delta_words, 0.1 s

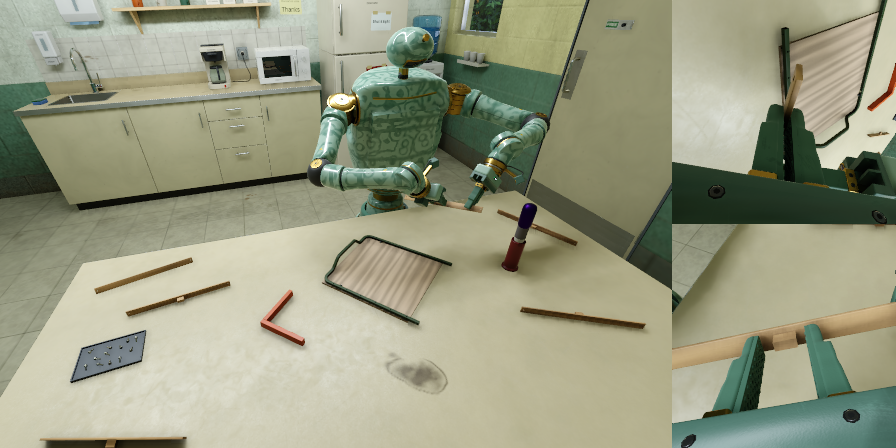R 321 542 936, 62 64 45, 70 -19 -69, 34. L 405 530 880, -52 77 -37, -62 -64 -45, 4. Base. Camera 692, -2 55 83, 100 3 0

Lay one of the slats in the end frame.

R right 2 down 1 tipaway 0 L right 0 open 1 B500500500
